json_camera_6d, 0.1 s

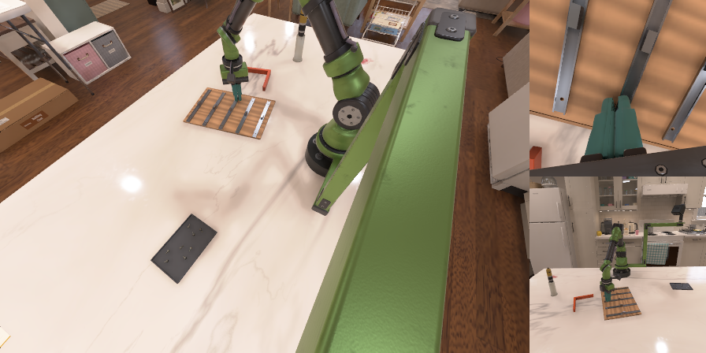R -110 -326 771, 0 51 86, -98 17 -10, 5. Camera 530, 0 -50 -87
{"arm": {"position": [-0.110, -0.326, 0.771], "rotation": [0.202, 0.843, -0.498, -0.979, 0.175, -0.102], "gripper": 0.005}}

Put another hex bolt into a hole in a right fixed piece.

{"arm": {"position": [-0.115, -0.324, 0.773], "rotation": [-0.149, 0.848, -0.508, -0.989, -0.129, 0.073], "gripper": 0.002}}
